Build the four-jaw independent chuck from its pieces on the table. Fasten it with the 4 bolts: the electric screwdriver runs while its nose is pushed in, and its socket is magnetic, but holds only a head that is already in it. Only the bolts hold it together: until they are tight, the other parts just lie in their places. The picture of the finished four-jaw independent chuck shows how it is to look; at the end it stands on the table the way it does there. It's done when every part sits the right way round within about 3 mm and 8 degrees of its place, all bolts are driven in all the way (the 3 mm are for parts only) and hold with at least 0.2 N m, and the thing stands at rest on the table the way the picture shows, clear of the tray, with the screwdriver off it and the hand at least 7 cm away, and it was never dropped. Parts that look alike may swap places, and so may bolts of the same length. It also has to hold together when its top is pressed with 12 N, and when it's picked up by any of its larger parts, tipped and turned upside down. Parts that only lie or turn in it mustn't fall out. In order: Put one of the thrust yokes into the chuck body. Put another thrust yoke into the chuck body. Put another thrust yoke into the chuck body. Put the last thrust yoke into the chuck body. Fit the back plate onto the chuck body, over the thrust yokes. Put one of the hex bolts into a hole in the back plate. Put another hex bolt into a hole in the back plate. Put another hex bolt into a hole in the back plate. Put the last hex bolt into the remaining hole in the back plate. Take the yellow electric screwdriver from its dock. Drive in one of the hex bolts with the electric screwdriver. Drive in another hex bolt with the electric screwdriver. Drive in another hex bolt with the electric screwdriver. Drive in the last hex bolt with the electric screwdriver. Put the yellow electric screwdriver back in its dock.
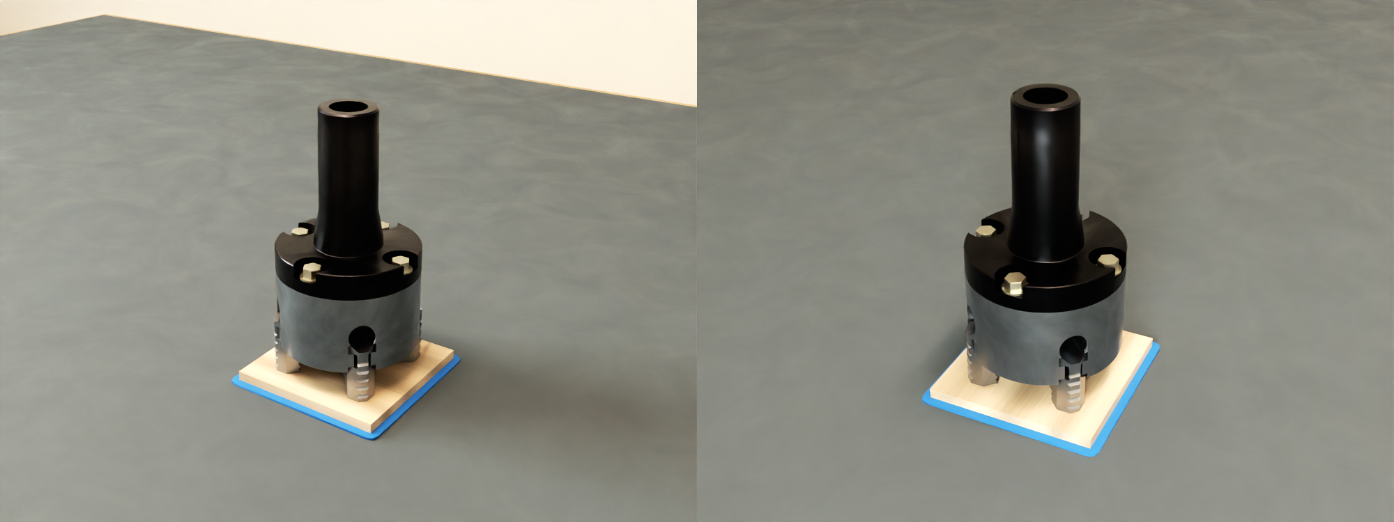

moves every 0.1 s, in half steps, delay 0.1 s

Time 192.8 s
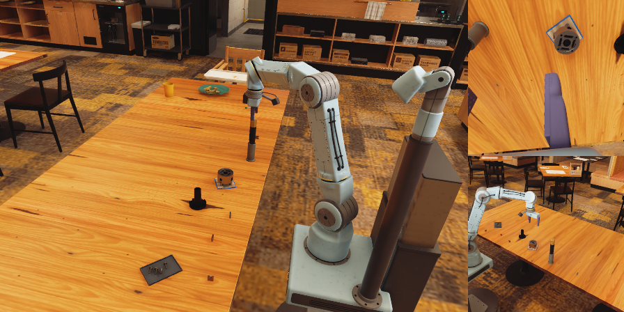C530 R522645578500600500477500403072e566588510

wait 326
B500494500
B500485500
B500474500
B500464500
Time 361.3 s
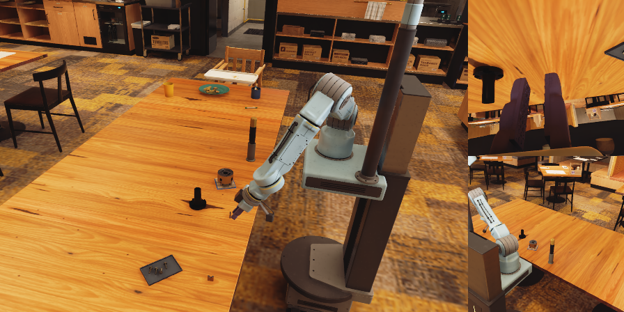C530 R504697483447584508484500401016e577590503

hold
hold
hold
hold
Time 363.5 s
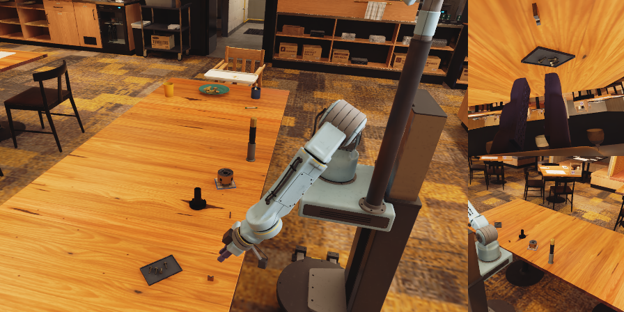C530 R494697436443582509485500401016e570592455

hold
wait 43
R500502500
R500510500
R500520500
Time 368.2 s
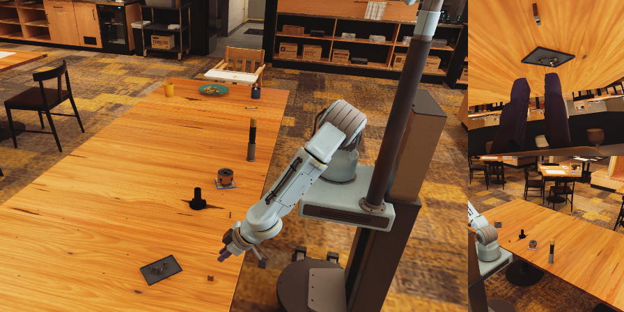C530 R494697436443582509485500401016e570592455

R499534497
R495544496
R492552499
R489552500
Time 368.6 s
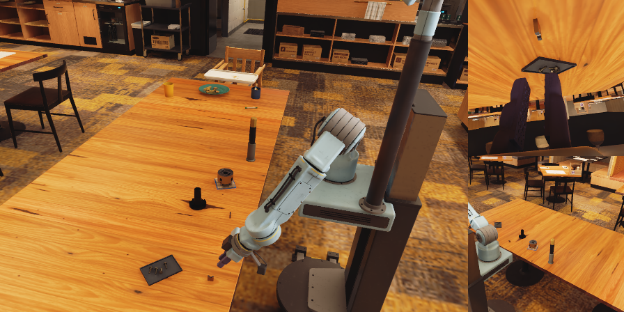C530 R494704436443582509485500401016e569598452

R491544501
R493532502
R495520502
R496512500
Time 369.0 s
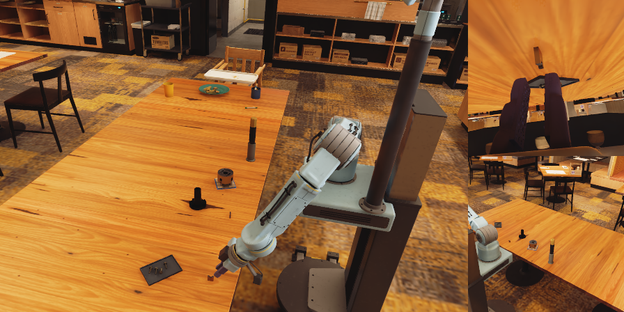C530 R491714436443582509485500401016e567607449

hold
R498502499
hold
R500500500
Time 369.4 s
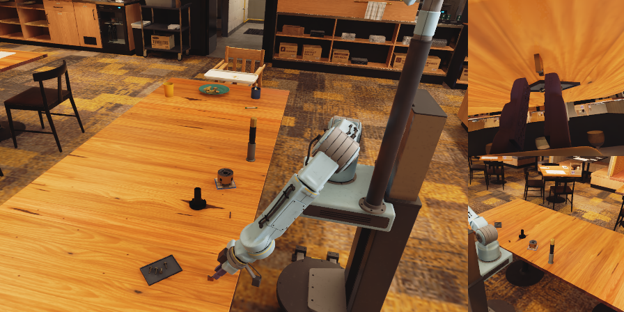C530 R491715436443582509485500401016e567609449

hold
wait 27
R497504501
R494510504
R488518504500498500500
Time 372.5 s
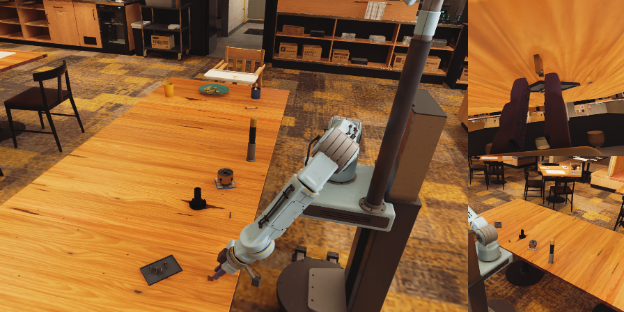C530 R490716436443582509485500401016e567609449

R486522503
R488518504
R493512502
R497506503
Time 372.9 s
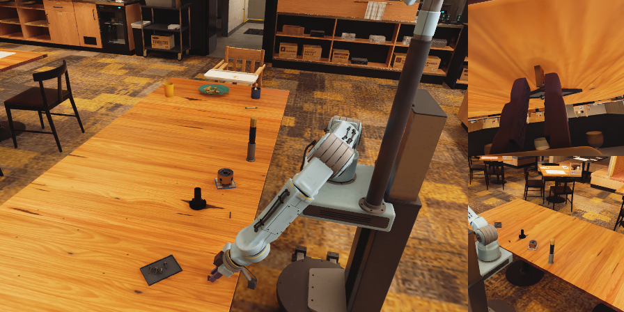C530 R488720437443582508486500401016e564613449

hold
R501498503
R502498501500500500484
R500500500
